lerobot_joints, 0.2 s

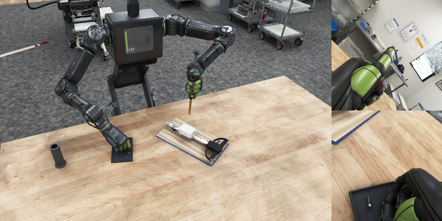R joints 32 42 -32 87 67 -62 -8, 528 -228 -3, -10 18 -98, 86 51 1, 0, tips 18 40 104, 19 54 106, 7 43 64, -10 41 57, -21 40 52. L joints 90 45 -107 110 143 39 36, 575 38 310, 34 -94 10, -94 -34 -5, 0, tips 67 -95 80, 21 -44 81, 5 -38 75, -11 -37 74, -30 -50 79. Torso joints 360. Base. Camera 1403 -379 907, -73 30 -62, 38 93 1
{"right_j1.pos": 32.4, "right_j2.pos": 41.7, "right_j3.pos": -32.2, "right_j4.pos": 87.3, "right_j5.pos": 66.8, "right_j6.pos": -61.8, "right_j7.pos": -8.2, "right_grip.pos": 0, "right_thumb_x.pos": 17.9, "right_thumb_y.pos": 40.3, "right_thumb_z.pos": 104.4, "right_index_x.pos": 19.3, "right_index_y.pos": 53.5, "right_index_z.pos": 106.4, "right_middle_x.pos": 6.8, "right_middle_y.pos": 43.5, "right_middle_z.pos": 64.0, "right_ring_x.pos": -9.7, "right_ring_y.pos": 41.1, "right_ring_z.pos": 57.2, "right_little_x.pos": -21.0, "right_little_y.pos": 40.3, "right_little_z.pos": 52.2, "left_j1.pos": 90.4, "left_j2.pos": 45.3, "left_j3.pos": -107.0, "left_j4.pos": 110.2, "left_j5.pos": 142.7, "left_j6.pos": 39.2, "left_j7.pos": 35.9, "left_grip.pos": 0, "left_thumb_x.pos": 66.5, "left_thumb_y.pos": -94.7, "left_thumb_z.pos": 79.5, "left_index_x.pos": 21.5, "left_index_y.pos": -44.4, "left_index_z.pos": 81.4, "left_middle_x.pos": 4.8, "left_middle_y.pos": -38.0, "left_middle_z.pos": 75.3, "left_ring_x.pos": -11.1, "left_ring_y.pos": -37.0, "left_ring_z.pos": 73.7, "left_little_x.pos": -29.7, "left_little_y.pos": -50.5, "left_little_z.pos": 78.5, "t1.pos": 360.5, "forward.pos": 0.0, "left.pos": 0.0, "turn_left.pos": 0.0}

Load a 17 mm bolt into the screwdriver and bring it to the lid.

{"right_j1.pos": 32.4, "right_j2.pos": 41.7, "right_j3.pos": -32.3, "right_j4.pos": 87.3, "right_j5.pos": 66.7, "right_j6.pos": -61.9, "right_j7.pos": -8.0, "right_grip.pos": 0, "right_thumb_x.pos": 18.4, "right_thumb_y.pos": 43.9, "right_thumb_z.pos": 103.1, "right_index_x.pos": 19.6, "right_index_y.pos": 50.0, "right_index_z.pos": 105.0, "right_middle_x.pos": 6.8, "right_middle_y.pos": 44.4, "right_middle_z.pos": 63.5, "right_ring_x.pos": -9.8, "right_ring_y.pos": 41.7, "right_ring_z.pos": 56.6, "right_little_x.pos": -20.7, "right_little_y.pos": 40.3, "right_little_z.pos": 52.2, "left_j1.pos": 90.7, "left_j2.pos": 45.3, "left_j3.pos": -107.2, "left_j4.pos": 110.2, "left_j5.pos": 143.1, "left_j6.pos": 39.0, "left_j7.pos": 35.6, "left_grip.pos": 0, "left_thumb_x.pos": 64.8, "left_thumb_y.pos": -95.4, "left_thumb_z.pos": 80.3, "left_index_x.pos": 21.5, "left_index_y.pos": -43.8, "left_index_z.pos": 77.6, "left_middle_x.pos": 4.9, "left_middle_y.pos": -38.4, "left_middle_z.pos": 71.3, "left_ring_x.pos": -11.1, "left_ring_y.pos": -37.2, "left_ring_z.pos": 70.8, "left_little_x.pos": -29.5, "left_little_y.pos": -50.8, "left_little_z.pos": 78.1, "t1.pos": 360.4, "forward.pos": 0.0, "left.pos": -0.3, "turn_left.pos": 0.0}
